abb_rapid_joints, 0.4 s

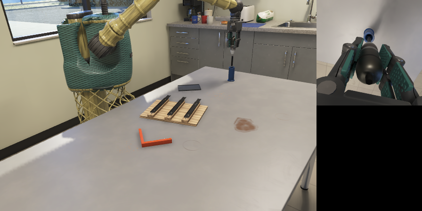R joints 130 -1 26 66 -22 -71 -30, 901 -9 1010, -2 -5 -100, -84 54 -1, 33. Torso joints 523. Base. Camera 678 -1735 1374, -16 89 -42, 99 15 -6
MoveAbsJ [130.4,-1.3,26.5,65.7,-22.4,-70.6,-29.8], vmax, fine, tool0;
g_MoveTo 32.7;
Set_torso [522.7];
Set_base [0.0,0.0,0.0];

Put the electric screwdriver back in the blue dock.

MoveAbsJ [128.4,-0.9,26.2,68.3,-23.6,-65.9,-29.1], vmax, fine, tool0;
g_MoveTo 22.9;
Set_torso [521.9];
